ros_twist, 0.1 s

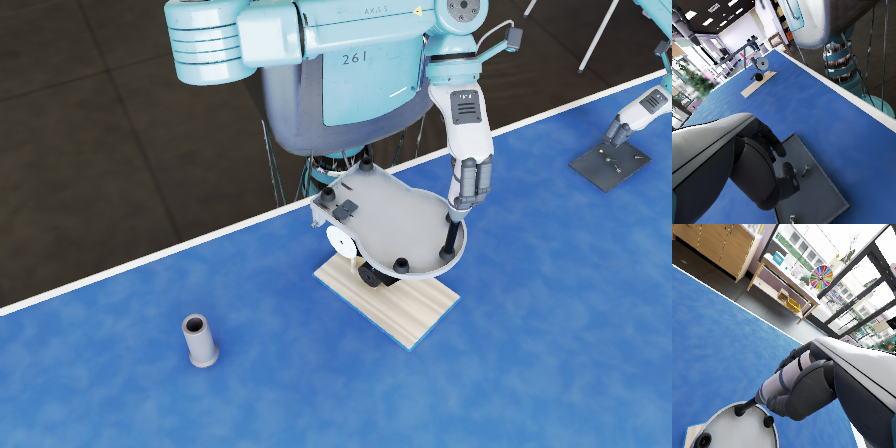R 516 -75 343, 3 1 -100, 94 -34 2, 28, tips 15 27 124, 24 70 126, 5 70 125. L 344 452 51, -17 -3 -98, -15 99 0, 3, tips 17 -33 106, 18 -61 108, 6 -43 74. Base. Camera 963 -477 980, -56 28 -78, 44 90 0

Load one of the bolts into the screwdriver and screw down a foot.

right_twist: {linear: {x: 0.000, y: 0.000, z: 0.000}, angular: {x: 0.00, y: 0.00, z: 0.00}}
right_gripper: {position: 0.012}
right_thumb: {thumb_x: 0.000, thumb_y: 0.000, thumb_z: 0.000}
right_index: {index_x: 0.000, index_y: 0.000, index_z: 0.000}
right_middle: {middle_x: 0.000, middle_y: 0.000, middle_z: 0.000}
left_twist: {linear: {x: 0.000, y: 0.000, z: 0.000}, angular: {x: 0.00, y: 0.00, z: 0.00}}
left_gripper: {position: 0.003}
left_thumb: {thumb_x: 0.000, thumb_y: 0.000, thumb_z: 0.000}
left_index: {index_x: 0.000, index_y: 0.000, index_z: 0.000}
left_middle: {middle_x: 0.000, middle_y: 0.000, middle_z: 0.000}
cmd_vel: {linear: {x: 0.000, y: 0.000}, angular: {z: 0.00}}
